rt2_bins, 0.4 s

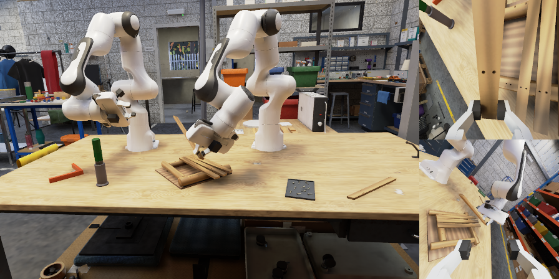R 413 -249 277, 0 100 -1, 71 0 71, 50. L 526 53 129, -1 -63 -78, -65 60 -48, 20. Camera 1460 197 436, -96 -11 -26, -10 99 -4

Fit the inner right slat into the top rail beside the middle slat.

0 129 121 129 128 128 128 94 143 138 105 201 126 122 255
